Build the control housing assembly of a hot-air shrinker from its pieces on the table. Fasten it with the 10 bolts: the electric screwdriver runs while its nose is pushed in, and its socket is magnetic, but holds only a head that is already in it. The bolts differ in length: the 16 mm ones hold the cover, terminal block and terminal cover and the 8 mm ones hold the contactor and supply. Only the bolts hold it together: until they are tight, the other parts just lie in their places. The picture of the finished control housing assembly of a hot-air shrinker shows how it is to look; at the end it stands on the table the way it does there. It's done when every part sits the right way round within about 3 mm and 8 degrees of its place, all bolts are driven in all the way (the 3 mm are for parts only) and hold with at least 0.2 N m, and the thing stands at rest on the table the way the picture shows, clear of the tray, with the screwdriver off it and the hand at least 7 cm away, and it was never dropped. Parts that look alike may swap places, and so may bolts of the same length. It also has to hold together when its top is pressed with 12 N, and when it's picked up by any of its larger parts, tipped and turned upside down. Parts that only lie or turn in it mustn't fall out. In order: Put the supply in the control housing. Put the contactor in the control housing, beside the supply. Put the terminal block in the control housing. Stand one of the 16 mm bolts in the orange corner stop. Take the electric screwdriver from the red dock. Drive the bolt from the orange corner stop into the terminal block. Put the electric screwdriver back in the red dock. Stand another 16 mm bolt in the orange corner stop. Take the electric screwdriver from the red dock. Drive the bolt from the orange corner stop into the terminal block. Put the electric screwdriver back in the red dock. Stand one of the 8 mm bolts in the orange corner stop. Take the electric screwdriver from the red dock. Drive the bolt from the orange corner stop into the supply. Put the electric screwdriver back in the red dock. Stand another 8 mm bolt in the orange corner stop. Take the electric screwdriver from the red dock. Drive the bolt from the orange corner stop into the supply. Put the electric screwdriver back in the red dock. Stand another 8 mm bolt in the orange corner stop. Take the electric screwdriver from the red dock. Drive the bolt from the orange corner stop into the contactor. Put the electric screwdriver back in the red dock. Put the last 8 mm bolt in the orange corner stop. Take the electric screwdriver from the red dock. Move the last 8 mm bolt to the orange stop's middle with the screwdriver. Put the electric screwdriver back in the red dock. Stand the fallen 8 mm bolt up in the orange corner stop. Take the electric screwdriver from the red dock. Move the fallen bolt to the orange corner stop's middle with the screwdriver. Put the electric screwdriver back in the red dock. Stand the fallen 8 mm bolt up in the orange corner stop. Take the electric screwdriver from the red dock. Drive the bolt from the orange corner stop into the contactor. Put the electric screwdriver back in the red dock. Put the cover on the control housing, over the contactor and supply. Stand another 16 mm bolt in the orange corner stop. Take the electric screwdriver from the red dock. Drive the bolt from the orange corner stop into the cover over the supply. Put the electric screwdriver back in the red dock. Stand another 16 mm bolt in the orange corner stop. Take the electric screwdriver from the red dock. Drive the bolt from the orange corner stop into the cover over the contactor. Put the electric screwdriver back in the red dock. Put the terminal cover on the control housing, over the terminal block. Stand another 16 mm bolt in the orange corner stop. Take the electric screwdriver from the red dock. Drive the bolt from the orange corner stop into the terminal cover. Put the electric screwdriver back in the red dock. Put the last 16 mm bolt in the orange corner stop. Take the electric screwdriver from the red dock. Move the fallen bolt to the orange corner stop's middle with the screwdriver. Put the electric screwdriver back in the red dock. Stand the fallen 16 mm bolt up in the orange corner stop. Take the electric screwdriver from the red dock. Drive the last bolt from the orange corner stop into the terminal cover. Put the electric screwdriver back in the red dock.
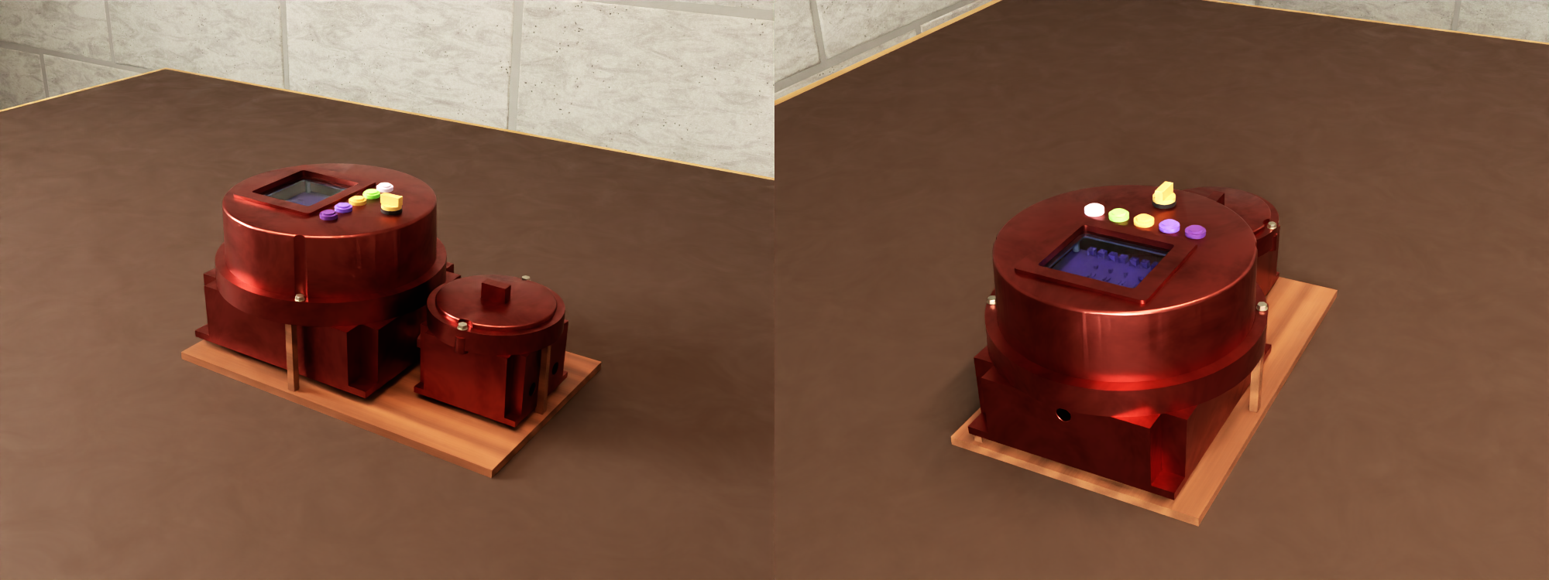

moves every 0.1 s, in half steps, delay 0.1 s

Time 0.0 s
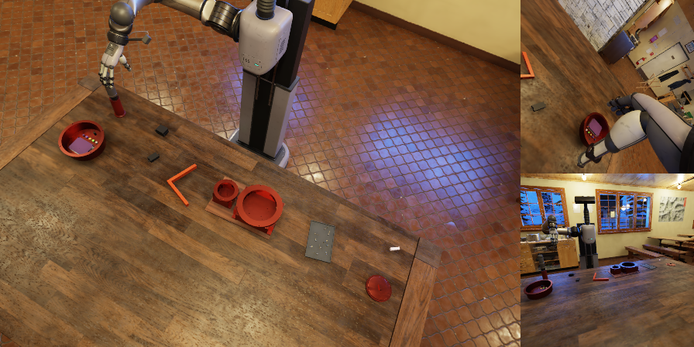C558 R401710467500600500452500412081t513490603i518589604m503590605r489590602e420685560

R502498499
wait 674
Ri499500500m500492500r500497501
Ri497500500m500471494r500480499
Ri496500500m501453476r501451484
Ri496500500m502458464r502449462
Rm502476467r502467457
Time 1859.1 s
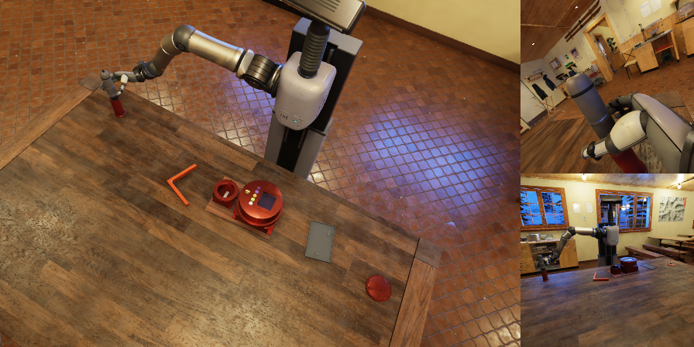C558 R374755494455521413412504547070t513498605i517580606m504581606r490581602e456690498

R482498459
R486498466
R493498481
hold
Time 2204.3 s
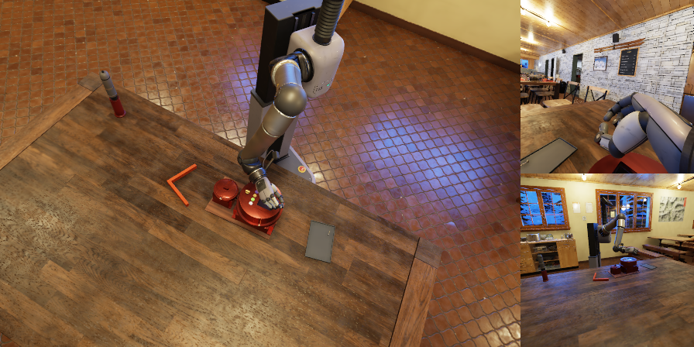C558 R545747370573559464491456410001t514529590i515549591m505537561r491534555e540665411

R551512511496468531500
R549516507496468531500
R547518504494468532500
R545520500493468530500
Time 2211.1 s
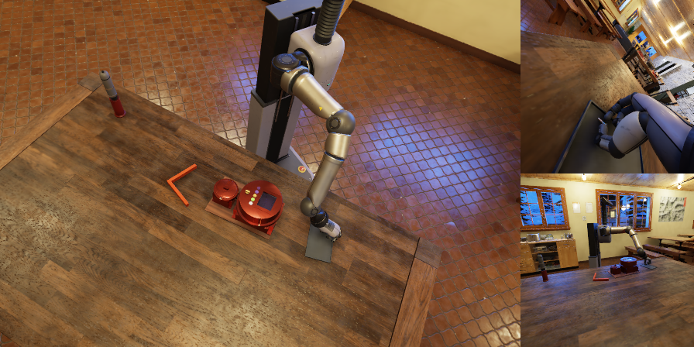C558 R594791361508600497590491458002t514528590i515550592m505536562r491534555e583694417

R501498502i500501500
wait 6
Rt501501500i500500501
Rt500502499i500498499m500500499
Rt501504499i501497499m500500497r500500498
R499500503t501505498i501496498
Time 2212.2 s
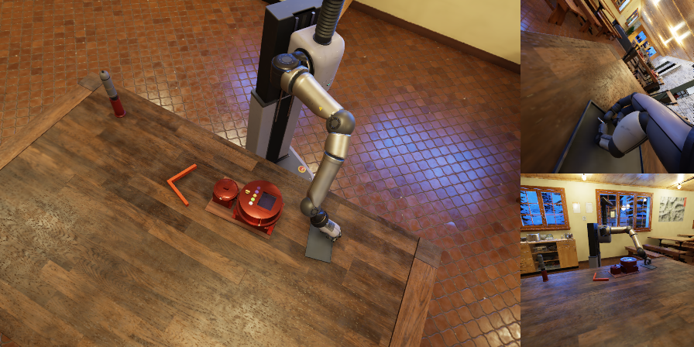C558 R594791361508600497590491458002t515529590i515550592m505537562r491534555e583694417

Rt500503499m500500497r500500497
R499500503t500503499i500498499m500500497
R501500502t499498502i499502502m500500502r500500502
R499502503499500503500m500499503
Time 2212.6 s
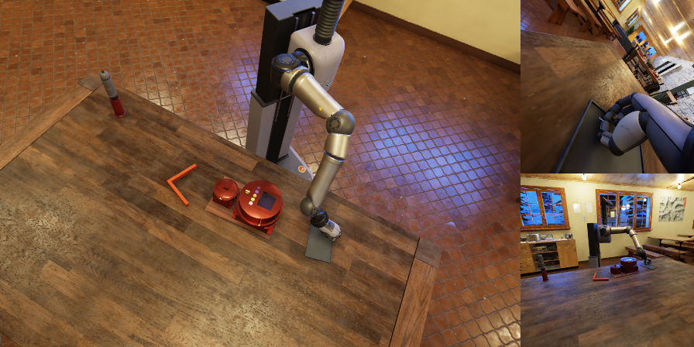C558 R594791362508600497590491458000t515533589i516546590m505537558r491534552e583694416

R498502504501500506500
R495502503503500508500t500498501m500500502
R497502502503500508500
R497502502m500501501
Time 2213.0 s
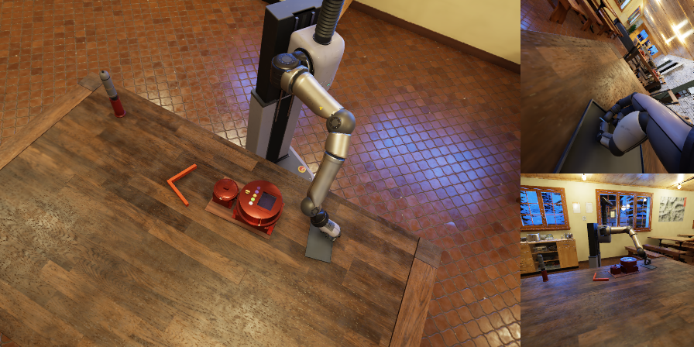C558 R594791362506600498590494458000t514532590i515548591m505536561r491534555e584694417

R498502504502500503500i500500501
hold
R499502503t500503499i500497499
Rt500501500i500498500
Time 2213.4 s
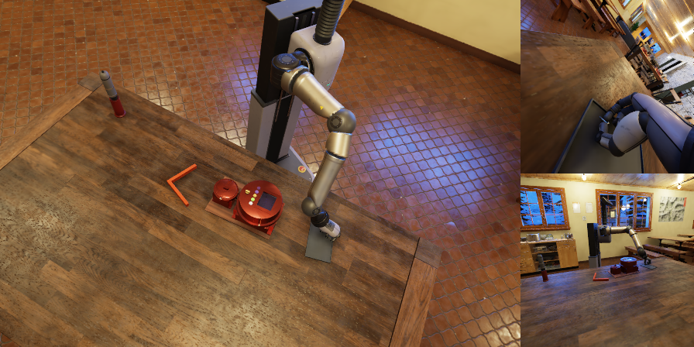C558 R593791362504600499590496458000t515531591i515549592m505536562r491534555e584694417

Rt500501500
R499500503t500501499i500498499
Rt500501500i500497500
Rt500504500i501495499
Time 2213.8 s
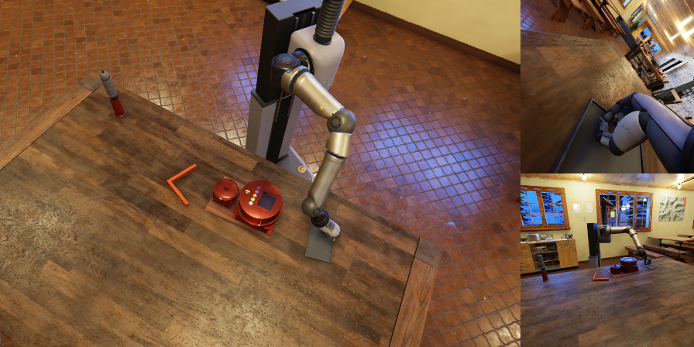C558 R593791362504600499590496458000t515532590i515548592m505536562r491534555e584694417

R499502503
Rt500501501
R499500503t500501499i500498499
Rt501503498i501496498m500500498r500500498
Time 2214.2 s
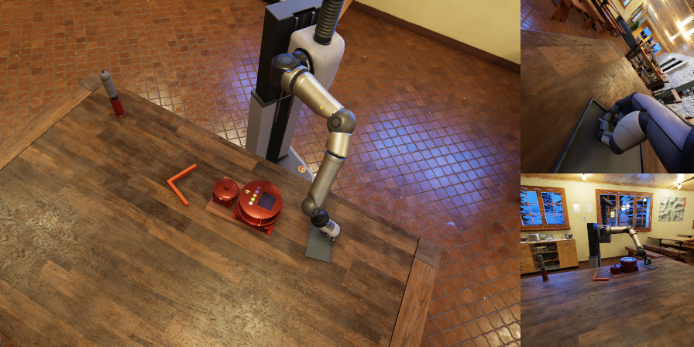C558 R593791362504600499591496458000t514534591i516545592m505536562r491534555e584694417

Rm500500497
R501500502r500500497
Ri500496498m500500497
Rm500500497r500500498
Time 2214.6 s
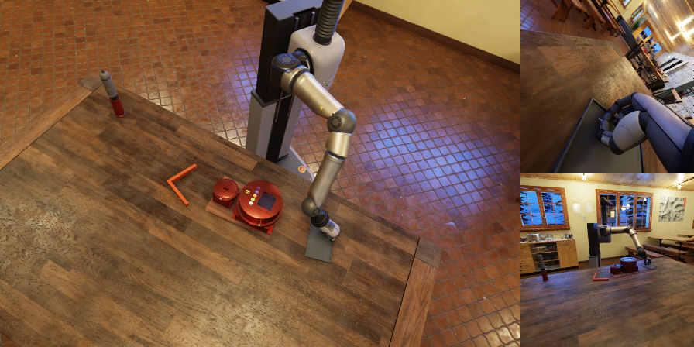C558 R593791362504600499591496458000t515534590i517545592m505537560r491534553e584694417

Rr500500498
Rm500500498
Rm500500498r500501498e390442441
hold
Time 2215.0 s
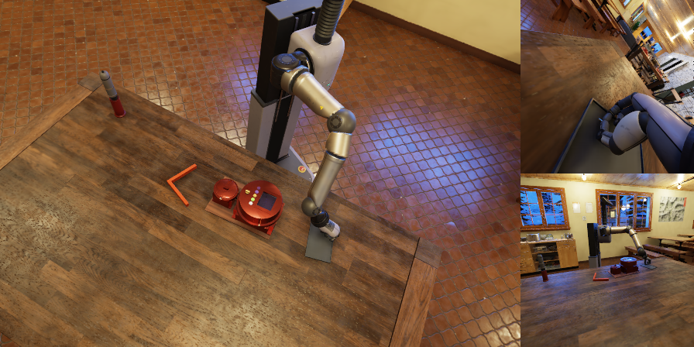C558 R593791362504600499591496458000t515534590i516544591m505537557r491534551e584694417

hold
hold
Rm500501499r500501499
Rt501504498
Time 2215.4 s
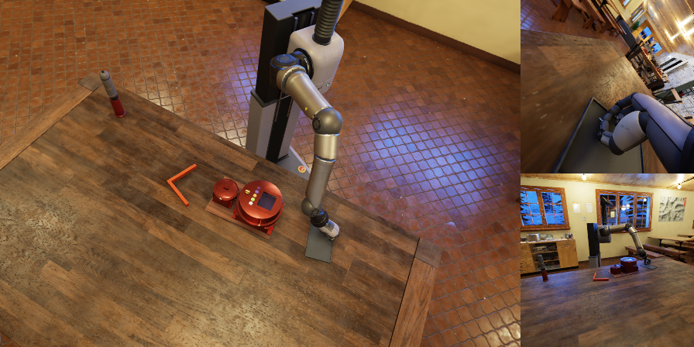C558 R593791362504600499590496458000t515534590i516544591m506537555r491535549e570686410

Rm500501498r500501498
hold
hold
hold
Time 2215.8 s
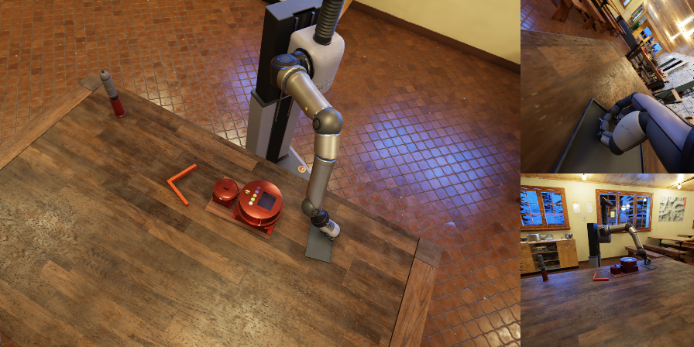C558 R593791362504600499591496458000t515534590i516544591m506538554r491536548e570686410

hold
hold
hold
hold
hold
hold
hold
hold
Rt500505498
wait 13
R501498502t500504498
R501492502t500503498
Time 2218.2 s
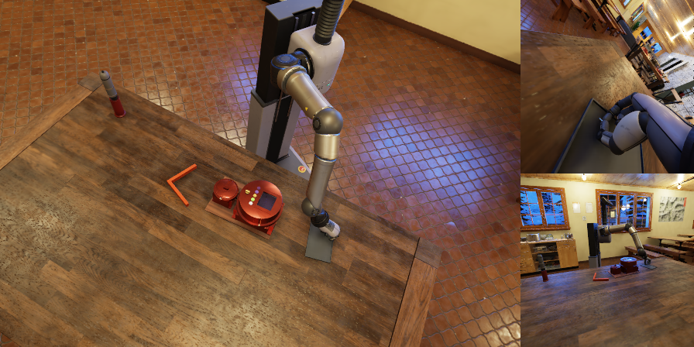C558 R593791362504600499591496458000t515534590i516544591m506538553r491536547e570686410

R501484502i500497499m500500501r500500501
R503474501
R503460501i500498499
R501444502m500499501r500499501
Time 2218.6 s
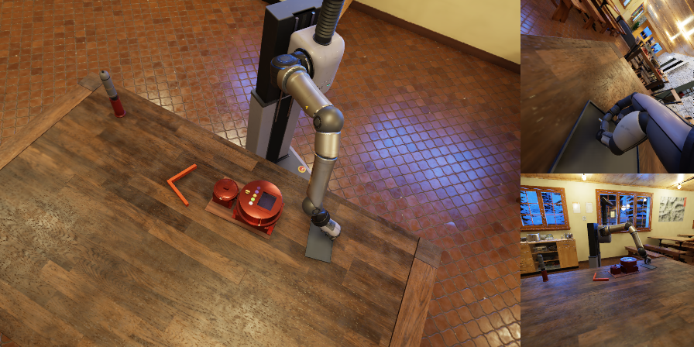C558 R593788362504600499591496458000t515534590i516544592m506538554r491536548e570684410

R499434503
R499440503m500500502r500499501
R501454502t500503499
R501474502m500500501r500500501
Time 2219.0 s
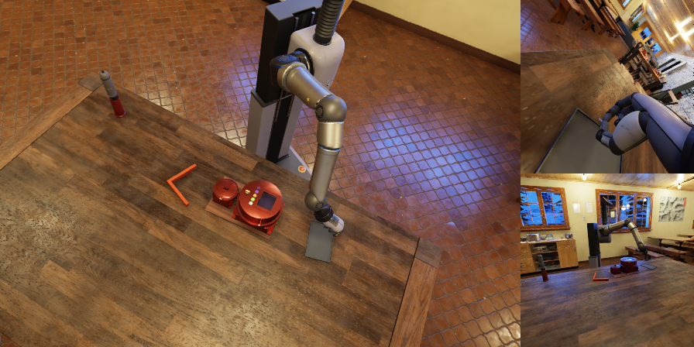C558 R593778362504600499591496458000t515534590i516544592m506537555r491535549e570676413

hold
hold
hold
R501498502t501502498
hold
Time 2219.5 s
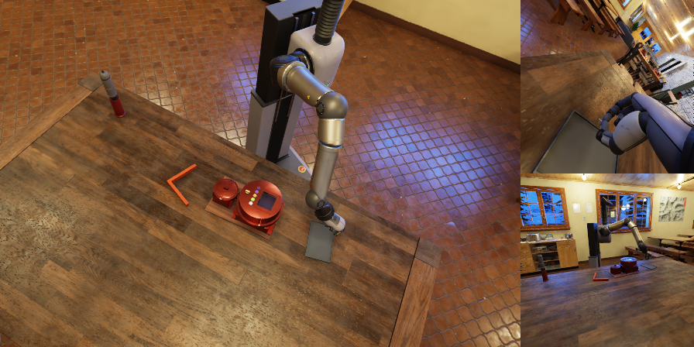C558 R593776362504600499591496458000t514534590i516545592m506537556r491535550e570674413

hold
hold
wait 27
R496494500500502500500
R484486501500504500500
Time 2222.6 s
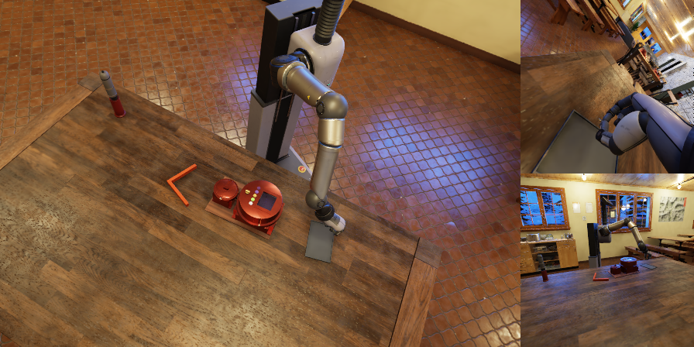C558 R593776362504600499591496458000t515533590i516544592m506537556r491535550e570674413

R466476498500508500500
R444462497500514500500e481466507
R424450495498518501500
R407442494498522501500
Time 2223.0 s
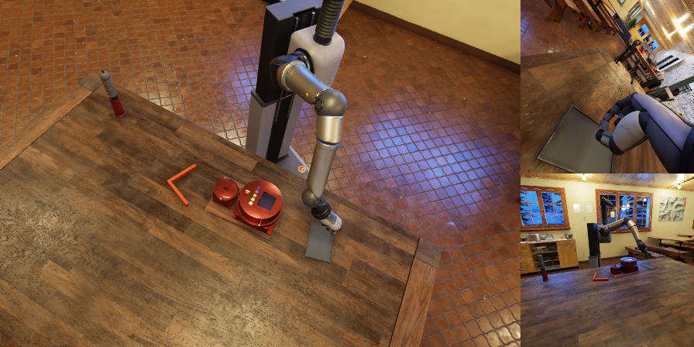C558 R588772361504600499588496454000t515533590i516544592m506537556r491535550e568670414

R398436495500524500500
R391434495500526500500
R388436499501528502500e458452516
R388442501501528502500
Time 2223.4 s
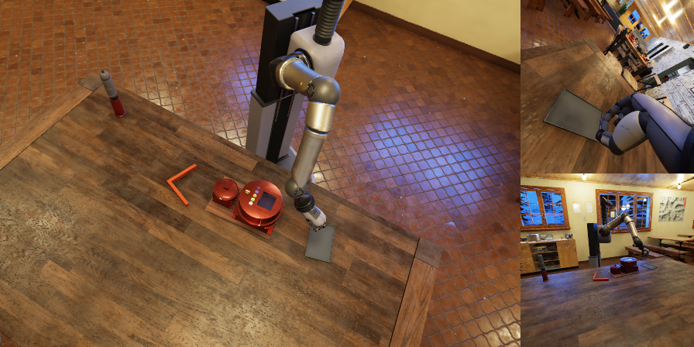C558 R570762360503600498581496441000t515533590i516544592m506537556r491535550e560661416

R388448509501528502500
R385454515500528500500
R383462523500528500500e458470516
R384470532500528500500
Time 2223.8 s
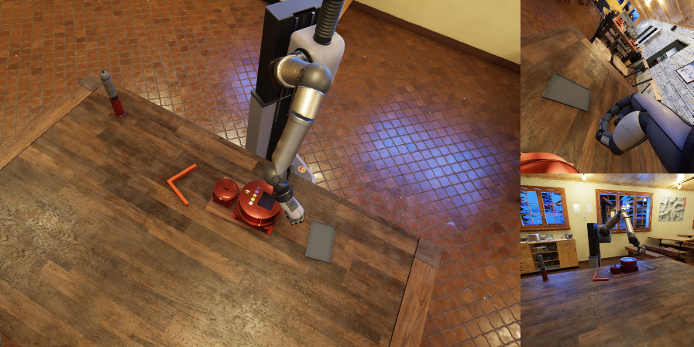C558 R550752361503600498569496428000t515533590i516544592m506537556r491535550e552653420

R386480540501526502500
R385488546501526502500
R385496550500526500500e450490507
R386502555500524500500
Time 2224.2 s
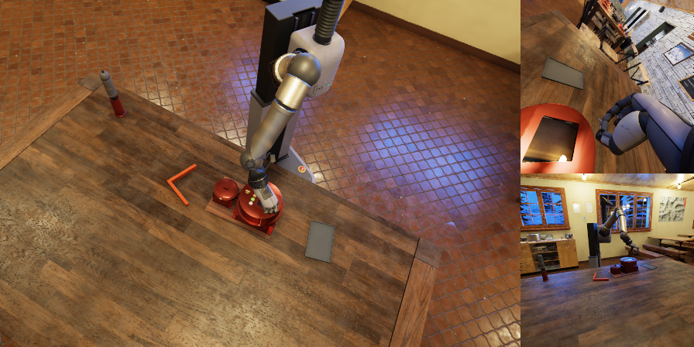C558 R529748368502600497556497417000t515533590i516544592m506537556r491535550e544649423

R387510556500524500500
R388516555501524502500
R388522555501524502500
R391524556501524502500e440522495
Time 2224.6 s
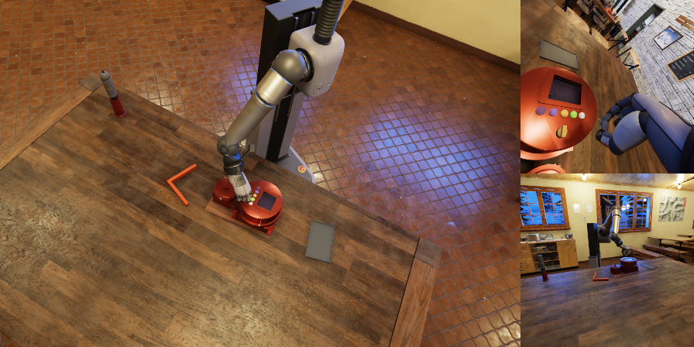C558 R508750378502600497543496410000t515533590i516544592m506537556r491535550e533649423

R394528556501524502500
R394532556499526503500
R394536554498526501500
R396540553500526500500
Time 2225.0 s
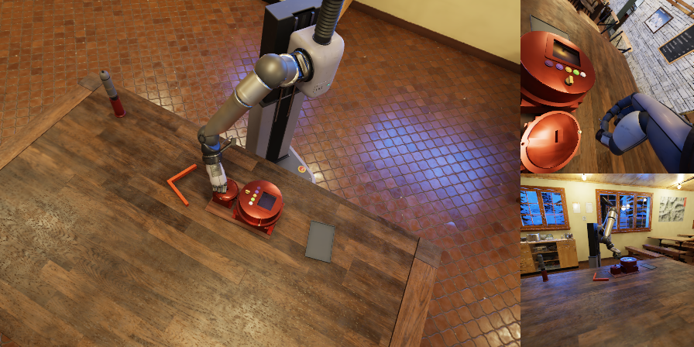C558 R488755388501600497529497404000t515533590i516544592m506537556r491535550e522653423

R396544553500526500500
R398548552501526502500
R400550551499524503500
R400552548499524503500
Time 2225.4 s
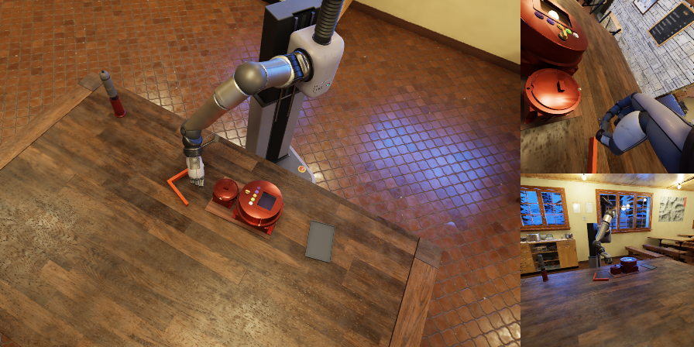C558 R470763398501600497513497401000t515534590i516544592m506537556r491535550e509661424

R402552547501524502500
R403550544500524500500
R412548540500520500500
R433546532499516503500
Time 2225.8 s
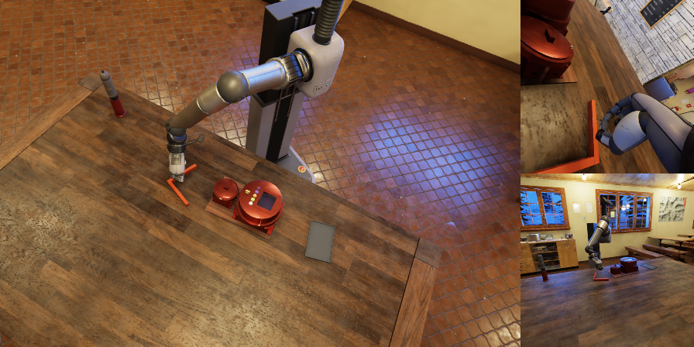C558 R452772407500600497498497400000t515534590i516544591m506537556r491535550e497673426

R459542521499510503500
R480538510
R494532501
hold
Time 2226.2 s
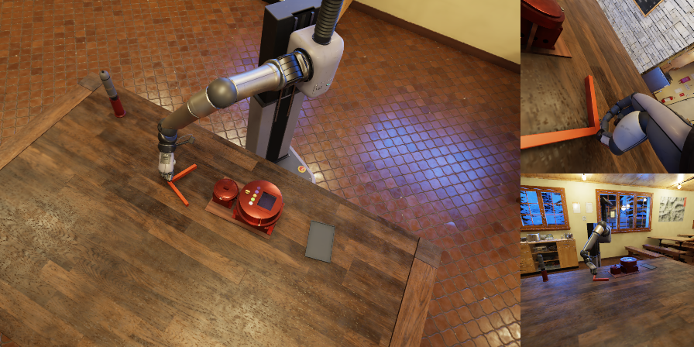C558 R442780411500600497491497400000t515534590i516544591m506537556r491535550e490682429

hold
hold
hold
hold
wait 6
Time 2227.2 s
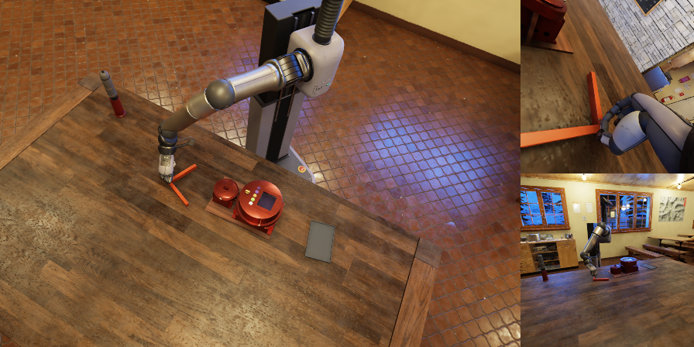C558 R442783411499600497491496401000t515534590i516544591m506537556r491535550e489684430

hold
Rt500503499
hold
hold
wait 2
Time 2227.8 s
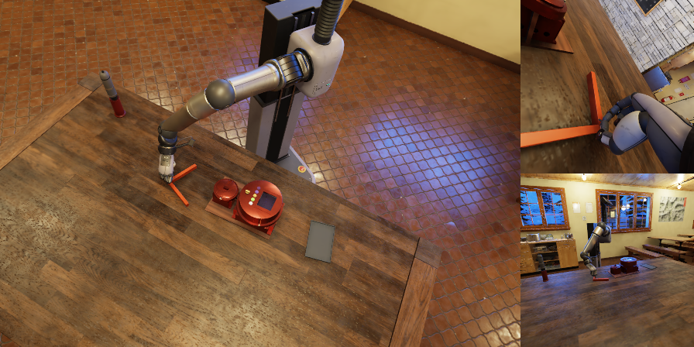C558 R442783411499600497491496401000t515534590i516544592m506537556r491535550e489684430

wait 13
R502502499
R502504496
R503508493500498500500
R505508492
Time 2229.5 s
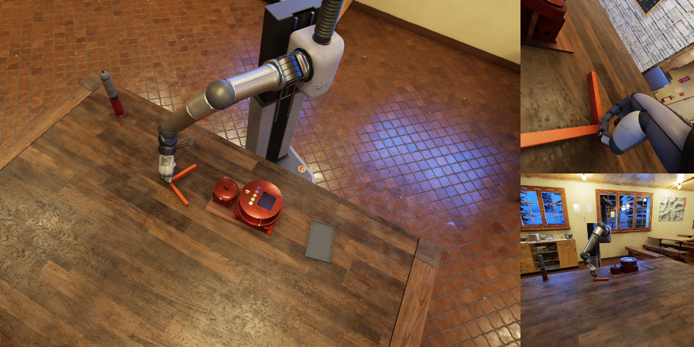C558 R442783411499600497491496401000t515534590i516544592m506537556r491535550e489684430

R504508495
R503508498
R503508498
R502508499
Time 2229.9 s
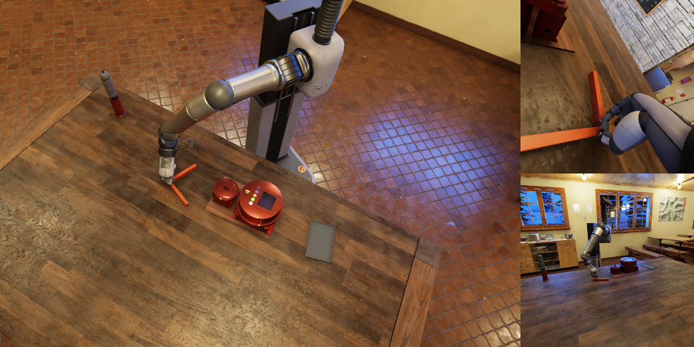C558 R442785410499600497492497400000t515534590i516544592m506537556r491535550e489685430

R503506501
R503504501
R503504501
hold
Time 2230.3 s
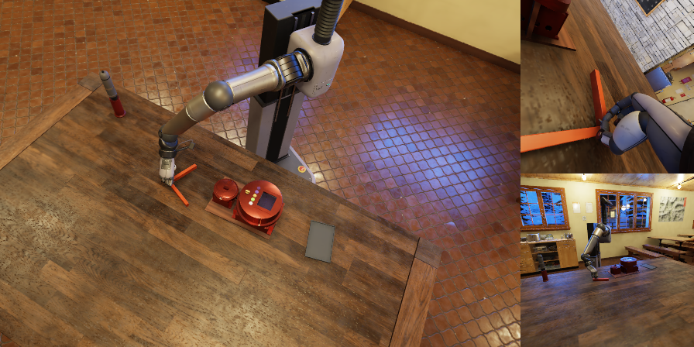C558 R442787410499600497492496400000t515534590i516544592m506537556r491535550e488686431

R503498501
hold
hold
hold
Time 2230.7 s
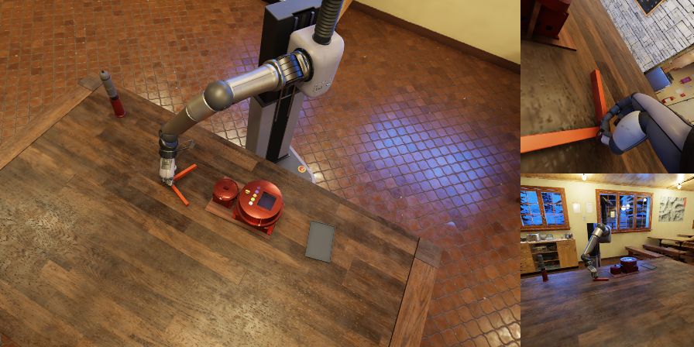C558 R442787410499600496491496400000t515534590i516544592m506537556r491535550e488687431

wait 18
Rm500500501
R500498500t500502499i500499500
Rt500501500m499500500
Rt500499500i500501500m500500499
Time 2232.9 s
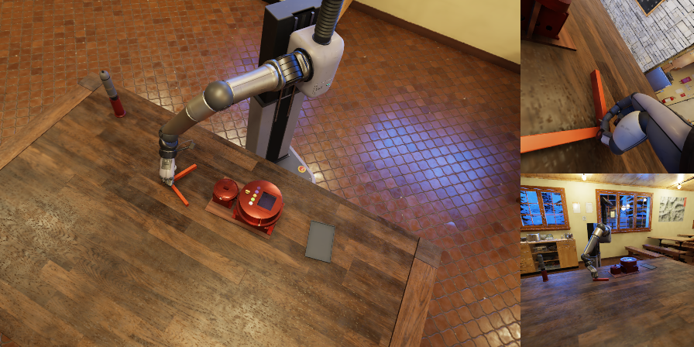C558 R442787410499600496491496400000t515534590i516544592m506537556r491535550e488686431

Rt500498500i500502500
hold
Rt500499500
hold
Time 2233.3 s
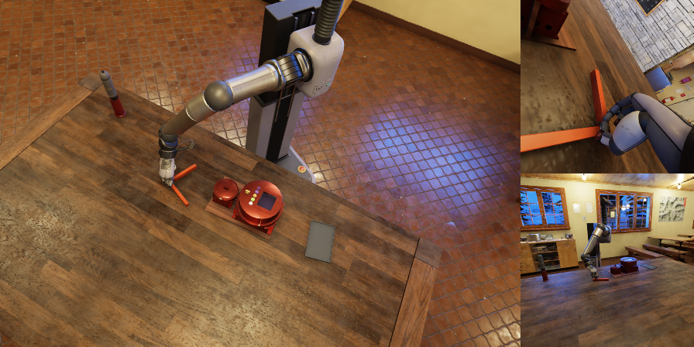C558 R442787410499600497491497400000t514532590i516546592m506537556r491535550e488687431

hold
hold
R504498500
hold
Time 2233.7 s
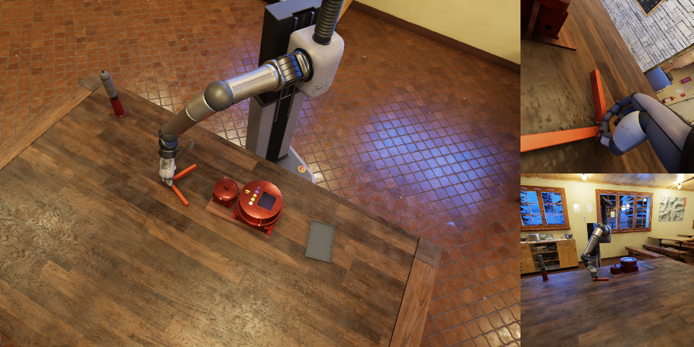C558 R442787410499600497491496400000t514532590i516546592m506537555r491535550e488687431

hold
Ri499501500m500500501r500500501
R503498501i500501500m500500503r500499503
Ri500501500m500500504
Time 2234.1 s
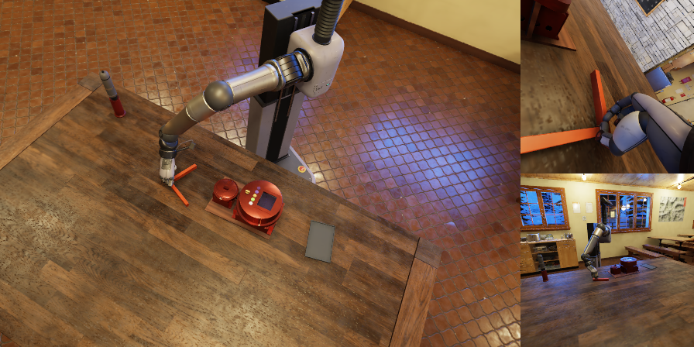C558 R442787410499600497491496400000t514532590i516547592m506537556r491535550e488686431

R504498500m500499502
Rm500500502r500500502
R504498500m500500503r500500502
Rr500500502
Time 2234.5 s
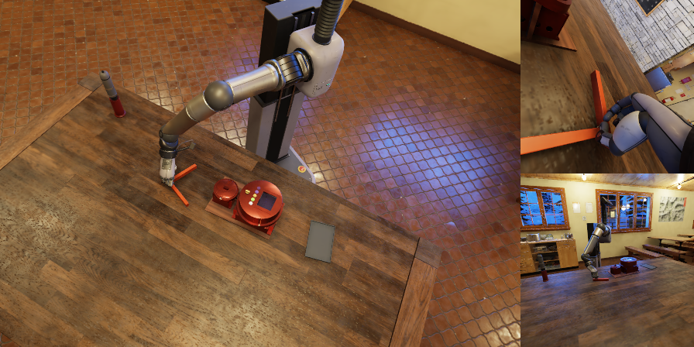C558 R443787410499600497491496400000t514532590i516548592m506536559r491534553e488686430

Rt500499500
R504498502t500500501i500499500r500500501
hold
R503498501
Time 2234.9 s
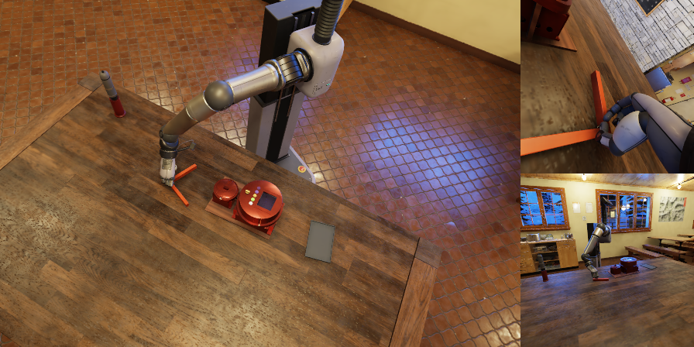C558 R443787410499600497491496400000t514532590i516547592m506536562r491534555e488686430

hold
Rt500501499i500499499
Rt500503498i500497498m500500499r500500499
Rm500500498r500500498
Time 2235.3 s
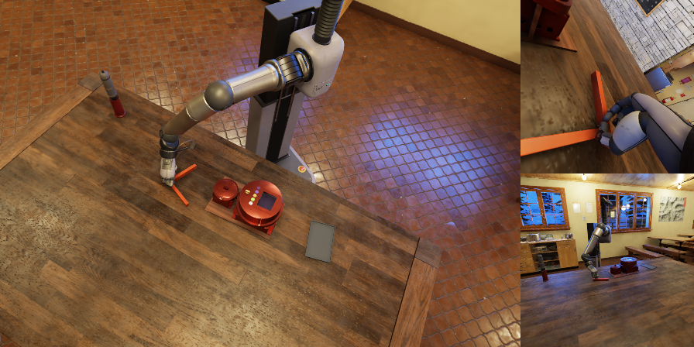C558 R443787410499600497491496400000t514532591i516547592m506536562r491534555e489686430

Ri500498499m500500497
Ri500499500r500500498
Rm500500498r500500498
hold
